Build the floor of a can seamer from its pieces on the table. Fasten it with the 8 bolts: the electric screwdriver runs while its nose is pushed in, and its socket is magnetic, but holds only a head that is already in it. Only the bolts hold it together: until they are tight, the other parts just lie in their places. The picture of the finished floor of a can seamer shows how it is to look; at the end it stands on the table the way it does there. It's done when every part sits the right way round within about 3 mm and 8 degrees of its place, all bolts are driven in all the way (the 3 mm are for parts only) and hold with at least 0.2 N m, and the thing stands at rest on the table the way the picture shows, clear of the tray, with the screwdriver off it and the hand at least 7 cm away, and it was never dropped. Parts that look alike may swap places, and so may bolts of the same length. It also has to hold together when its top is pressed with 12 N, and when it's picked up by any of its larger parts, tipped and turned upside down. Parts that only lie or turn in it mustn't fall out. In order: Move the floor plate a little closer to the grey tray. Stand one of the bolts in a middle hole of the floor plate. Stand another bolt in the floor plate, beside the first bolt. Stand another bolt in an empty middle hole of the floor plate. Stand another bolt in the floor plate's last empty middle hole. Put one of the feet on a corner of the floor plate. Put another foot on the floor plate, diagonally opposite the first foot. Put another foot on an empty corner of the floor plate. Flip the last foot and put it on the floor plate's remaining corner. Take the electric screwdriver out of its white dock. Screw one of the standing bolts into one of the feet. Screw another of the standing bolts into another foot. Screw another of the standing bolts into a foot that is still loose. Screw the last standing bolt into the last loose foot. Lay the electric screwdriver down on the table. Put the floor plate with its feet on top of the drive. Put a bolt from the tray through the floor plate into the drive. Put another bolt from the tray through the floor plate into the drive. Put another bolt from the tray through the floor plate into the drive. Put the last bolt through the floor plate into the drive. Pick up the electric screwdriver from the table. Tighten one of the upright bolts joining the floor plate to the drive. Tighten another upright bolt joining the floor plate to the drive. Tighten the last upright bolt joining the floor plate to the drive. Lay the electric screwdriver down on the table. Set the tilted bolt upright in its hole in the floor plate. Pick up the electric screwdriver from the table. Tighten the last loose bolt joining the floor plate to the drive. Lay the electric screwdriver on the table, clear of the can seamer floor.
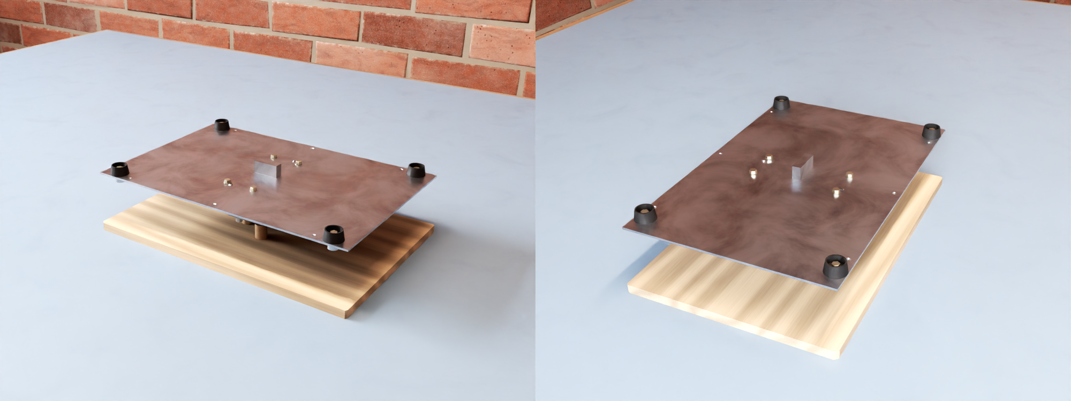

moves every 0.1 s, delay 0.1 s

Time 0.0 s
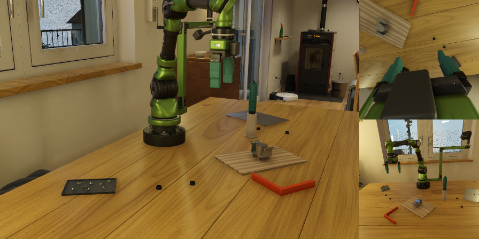C515 R533545534500600500456500410094e497489603

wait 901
R500496501
R501489502
R505485507500500500460
R512488518500500500460
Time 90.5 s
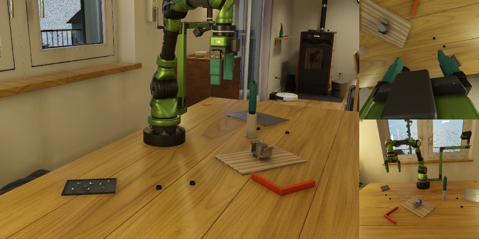C515 R534542534500600500456500410094e497489603

R518492529500501500460
R521496537500502500460
R523500541500502500460
R524501543500503500463
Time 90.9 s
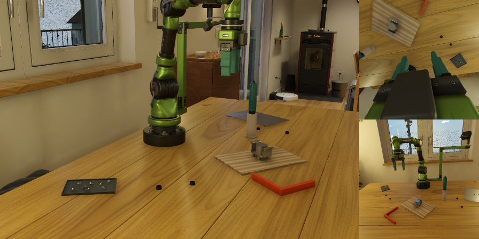C515 R542539548500600500455500411055e495487609

R524500544501503500500
R524500544501503500500
R523501544500503500500
R523501545500503500500
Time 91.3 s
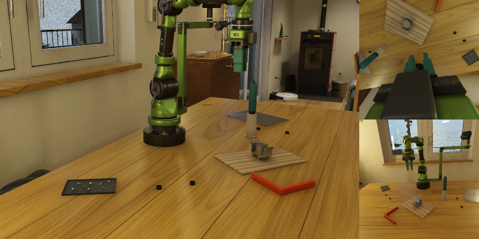C515 R552540568500600500450500413024e493486616

R523500545501503500500
R522500545501503500500
R522500545500504500500
R522500545500504499500
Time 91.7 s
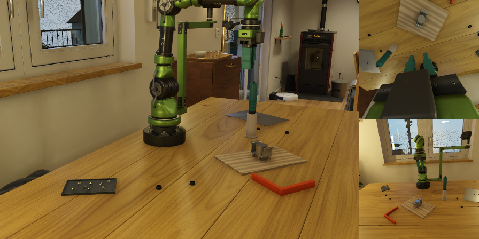C515 R562540588499600500446500416024e492486620

R521501545501503499500
R519502547501503500500
R517504547500503500500
R516506546500503500500
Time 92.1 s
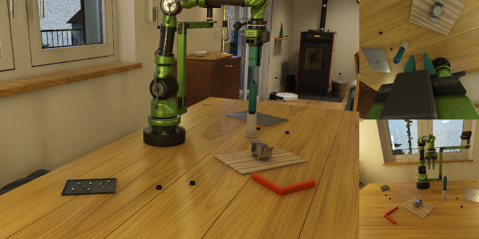C515 R571540608500600500442500419024e494486621

R516508546501503500500
R517511546501503499500
R517514546500503499500
R516515545500503500500
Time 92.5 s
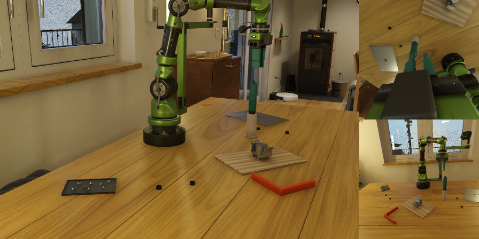C515 R578545629500600500438500422024e500487620

R515516545500504500500
R514518544501504499500
R513520544501503499500
R512523543500503500500
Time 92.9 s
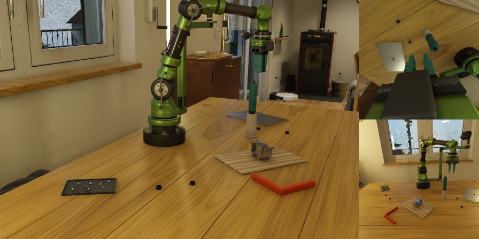C515 R584552649500600500434500425024e511490621

R511525542500503500500
R510527541501503499500
R509528540501503499500e527515511
R508528540500504500500
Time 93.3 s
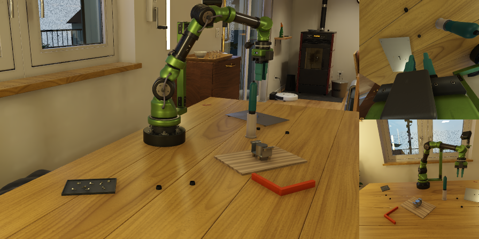C515 R589564668500600500430500428024e523495625

R508529540500504500500
R507531540500503499500
R507532539501503499500
R507533537501503499500
